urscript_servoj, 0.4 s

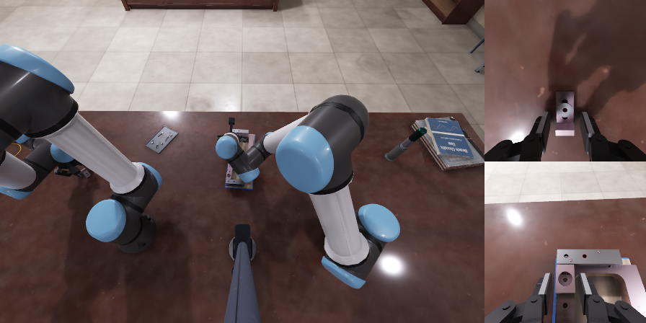R joints 47 36 114 183 123 -140, 499 49 51, 70 -4 -71, -6 -100 0, 33. L joints -69 7 137 144 90 -20, 326 730 26, 1 0 -100, -75 67 -1, 37. Camera -94 1 847, 50 0 -87, 1 -100 0
servoj([0.8124, 0.6313, 1.9832, 3.1854, 2.1420, -2.4398]) # right
rq_move(158) # right
servoj([-1.1964, 0.1296, 2.3909, 2.5189, 1.5712, -0.3555]) # left
rq_move(146) # left

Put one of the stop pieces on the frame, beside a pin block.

servoj([-1.1940, 0.1283, 2.3952, 2.5287, 1.5746, -0.3532]) # left
rq_move(255) # left
